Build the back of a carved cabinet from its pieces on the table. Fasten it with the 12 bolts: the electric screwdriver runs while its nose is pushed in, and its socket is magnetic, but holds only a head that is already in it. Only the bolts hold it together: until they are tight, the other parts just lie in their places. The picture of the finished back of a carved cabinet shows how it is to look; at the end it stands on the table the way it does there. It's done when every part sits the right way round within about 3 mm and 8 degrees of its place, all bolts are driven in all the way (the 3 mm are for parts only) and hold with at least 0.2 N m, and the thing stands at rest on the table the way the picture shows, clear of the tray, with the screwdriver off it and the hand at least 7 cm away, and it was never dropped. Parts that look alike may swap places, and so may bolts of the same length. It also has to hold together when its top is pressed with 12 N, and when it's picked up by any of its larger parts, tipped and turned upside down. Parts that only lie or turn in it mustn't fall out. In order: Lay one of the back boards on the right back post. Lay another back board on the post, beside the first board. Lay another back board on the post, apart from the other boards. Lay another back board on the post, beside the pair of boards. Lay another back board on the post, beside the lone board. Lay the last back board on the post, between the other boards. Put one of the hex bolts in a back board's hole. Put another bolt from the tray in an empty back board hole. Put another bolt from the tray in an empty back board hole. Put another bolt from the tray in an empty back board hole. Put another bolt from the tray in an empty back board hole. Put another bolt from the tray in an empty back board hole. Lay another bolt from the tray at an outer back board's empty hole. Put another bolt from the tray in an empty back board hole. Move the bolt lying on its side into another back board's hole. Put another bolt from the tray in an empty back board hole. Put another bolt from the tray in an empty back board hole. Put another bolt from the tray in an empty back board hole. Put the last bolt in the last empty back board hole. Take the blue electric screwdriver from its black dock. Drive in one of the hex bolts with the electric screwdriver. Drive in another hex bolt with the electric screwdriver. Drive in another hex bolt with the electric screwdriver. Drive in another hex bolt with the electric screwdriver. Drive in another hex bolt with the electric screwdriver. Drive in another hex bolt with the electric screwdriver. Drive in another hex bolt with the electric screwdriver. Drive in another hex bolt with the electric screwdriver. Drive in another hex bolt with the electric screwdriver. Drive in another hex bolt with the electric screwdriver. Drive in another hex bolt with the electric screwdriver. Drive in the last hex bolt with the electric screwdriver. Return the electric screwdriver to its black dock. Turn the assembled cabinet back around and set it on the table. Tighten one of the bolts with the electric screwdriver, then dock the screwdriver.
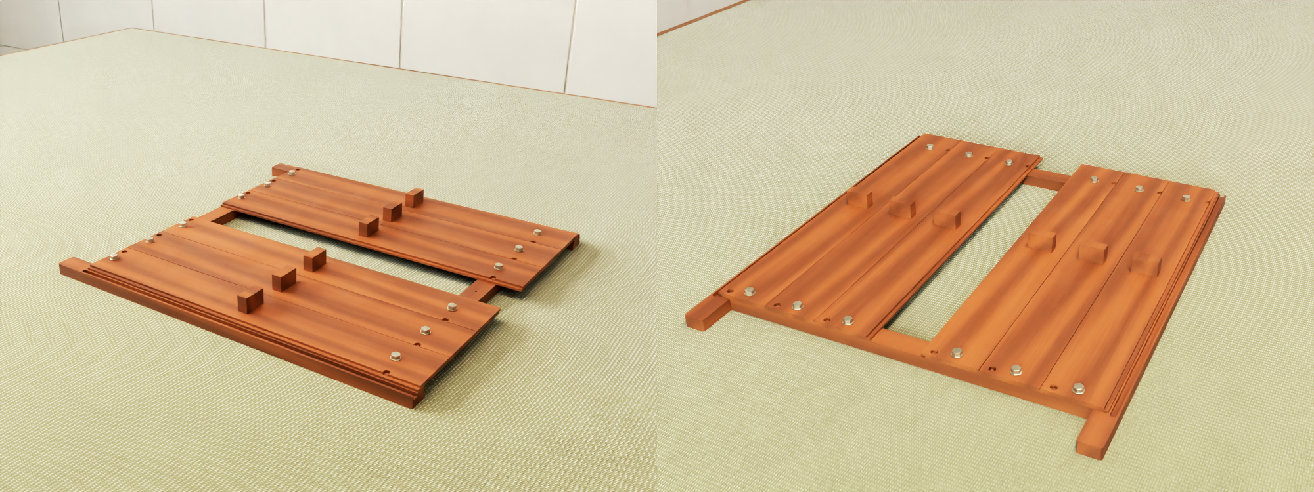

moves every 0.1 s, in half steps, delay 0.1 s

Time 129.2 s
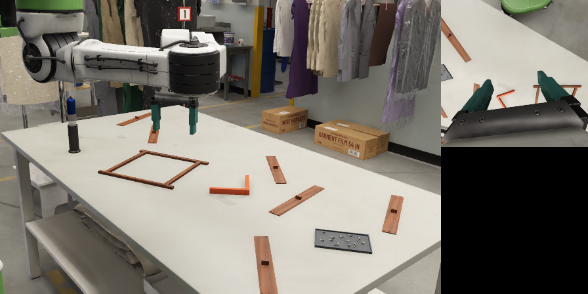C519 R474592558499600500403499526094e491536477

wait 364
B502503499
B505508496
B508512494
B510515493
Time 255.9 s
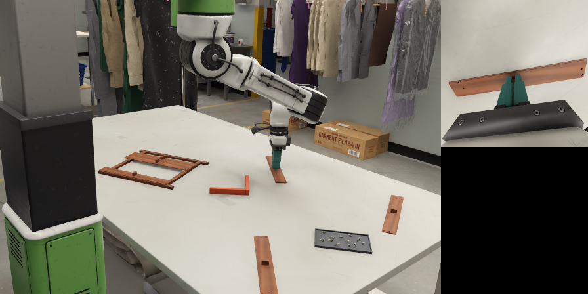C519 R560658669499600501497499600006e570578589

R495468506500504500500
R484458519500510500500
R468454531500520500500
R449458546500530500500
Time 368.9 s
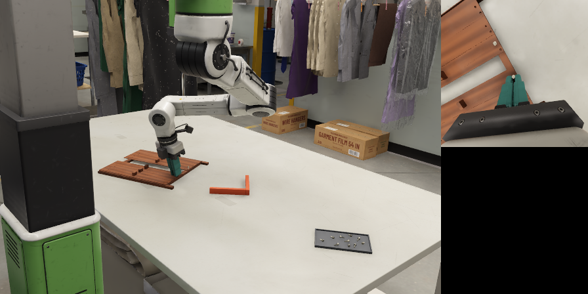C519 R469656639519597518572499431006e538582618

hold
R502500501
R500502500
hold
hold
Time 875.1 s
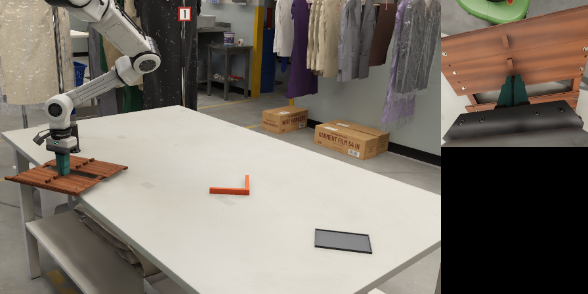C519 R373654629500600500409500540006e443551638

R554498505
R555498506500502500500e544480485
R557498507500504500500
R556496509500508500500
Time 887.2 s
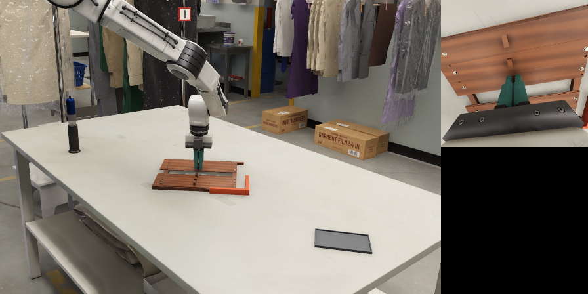C519 R488657656500600500600500495006e480548590

R502500496
R502500496
R503500495
hold
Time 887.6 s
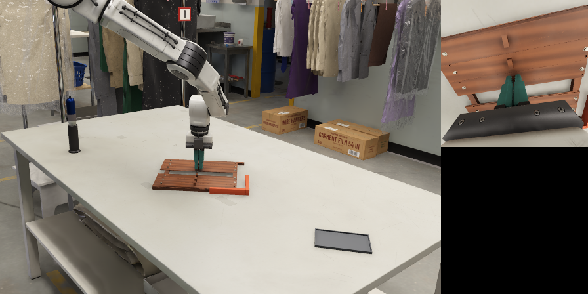C519 R488657656500600500600500495006e480548590

R502500496
hold
R503500499
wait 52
R501500498
hold
hold
hold
hold
hold
hold
hold
hold
hold
R501500498500500500515
R501500498500500500513
hold
hold
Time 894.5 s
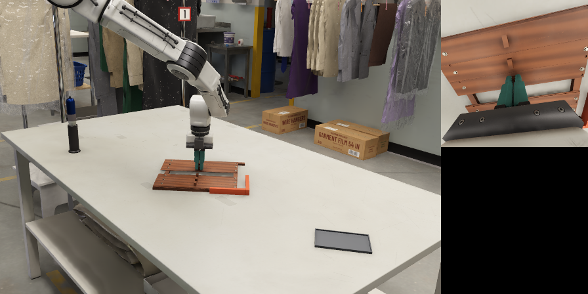C519 R488657656500600500600500495006e480548590

hold
hold
hold
hold
hold
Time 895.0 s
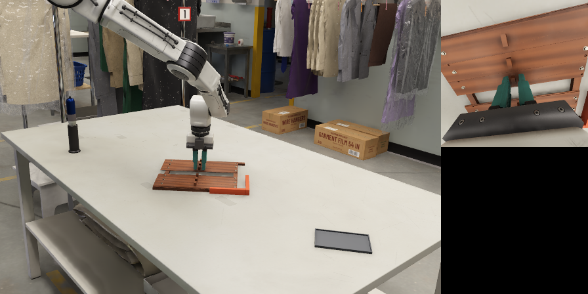C519 R488657655500600500600500495019e481548589

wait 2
R500494500
R500488500
R498478499
R495468502
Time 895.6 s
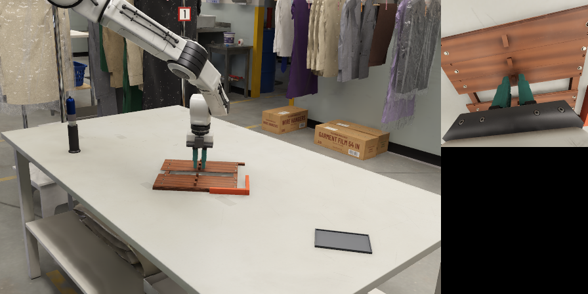C519 R488654655500600500600500495019e482547589

R480454508500498500500
R467442512500496500536e517472493
R450438519498494499500
R435436525498492499500
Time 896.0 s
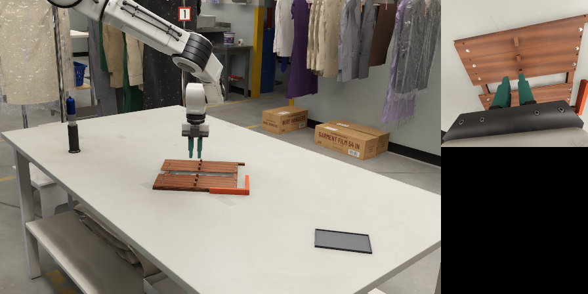C519 R483644657500600500600500497019e484542587

R423440527499490502500
R418444527499490502500
R416448531500490500500
R415452533500490500500
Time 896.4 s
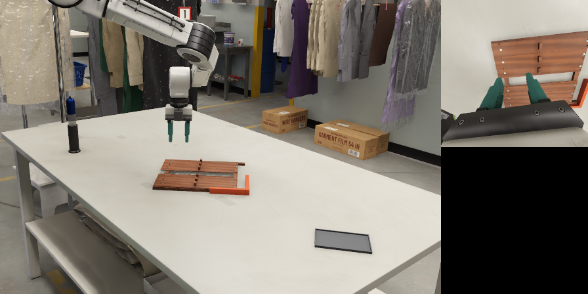C519 R464630664500600500600500505055e487534594

R417456534500490500500
R415460533499490502500
R411460533499490502500
R407460531500490500500e478494556
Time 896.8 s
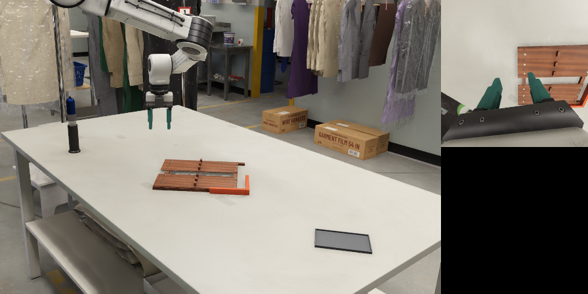C519 R448622671500600499599500512055e485532602

R409458532500490500500
R412458531500490500500
R411458533500490500500
R411460533500490500500
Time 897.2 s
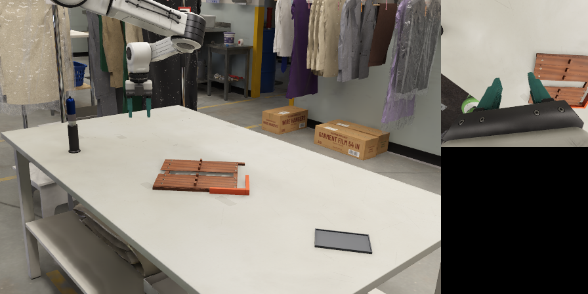C519 R429613677500600499598500519055e480530615

R413462534500488500500
R413462534500488500500
R411464533500490500500
R410464534500490500500
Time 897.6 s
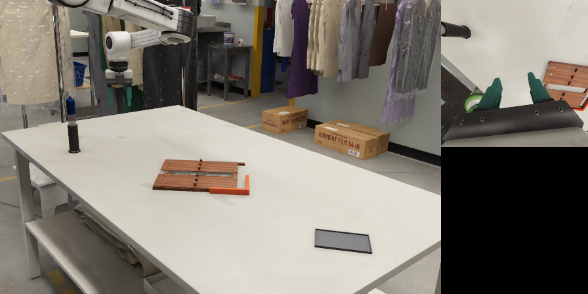C519 R407604686501600499596500528055e468526633

R410464534500490500500
R408464538502490501500
R408466538502490501500
R406468537500490500500
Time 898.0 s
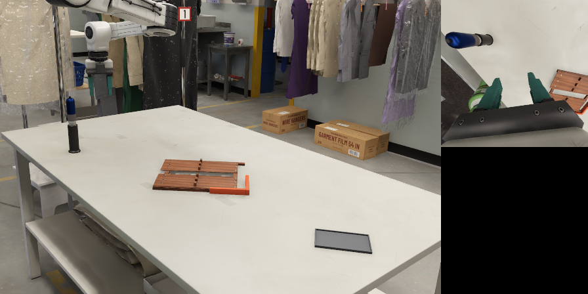C519 R390597693501600500594499534055e457524644

R406472537500488500500
R409476536500488500500
R418482532500490500500
R433490526502492501500
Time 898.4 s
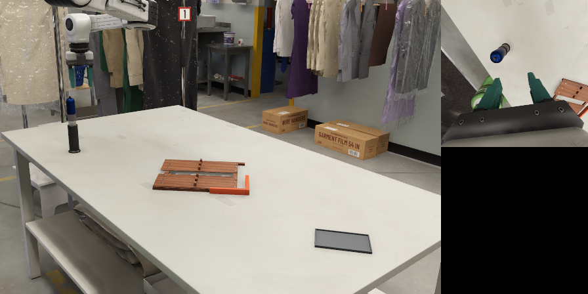C519 R370592701501600499591500542055e439520655

R452498518
R469500511502496501500
R485502503500498500500
hold
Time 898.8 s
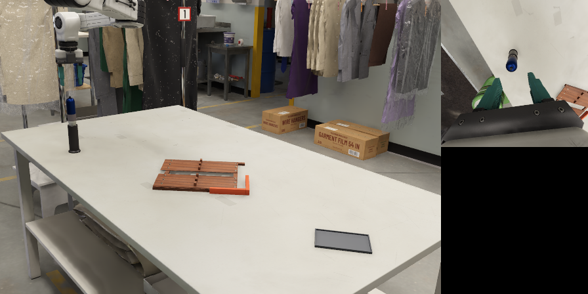C519 R361591704501600500589500546055e428519659

R500500500
hold
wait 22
R498506499
R496516503
